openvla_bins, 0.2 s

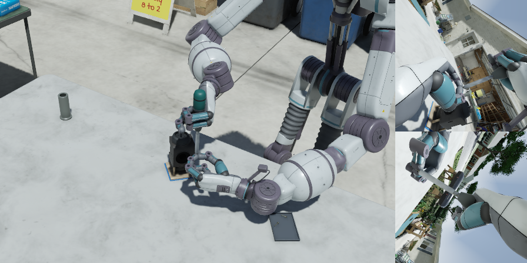R -68 -30 1355, -87 29 -40, 50 53 -69, 0, tips 47 75 129, 29 48 84, 7 47 83. L -5 74 1483, -49 -66 57, 87 -33 36, 0, tips 24 -51 133, 28 -66 135, 9 -56 78. Base. Camera 1112, 5 -80 -60

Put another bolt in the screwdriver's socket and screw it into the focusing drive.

128 128 128 128 128 128 0 128 128 128 128 128 128 129 128 128 128 127 128 128 128 128 0 128 128 128 128 128 128 128 128 128 128 128 128
